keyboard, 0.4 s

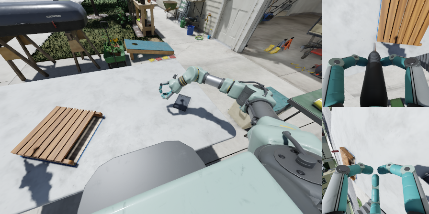R 6 495 512, -74 67 3, 58 66 -48, 12, tips 0 -14 132, 12 7 133, -12 7 132. L -744 318 167, 3 100 -3, 88 -1 47, 28, tips 0 21 132, 20 -15 133, -17 -10 132. Base. Head -18 50. Camera 1357, 0 77 63, 100 0 0

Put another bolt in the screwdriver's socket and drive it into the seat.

R> d39 f8 w13 k17 e19 l10 thumb 0 -2 -1 middle -1 0 0 L> x15
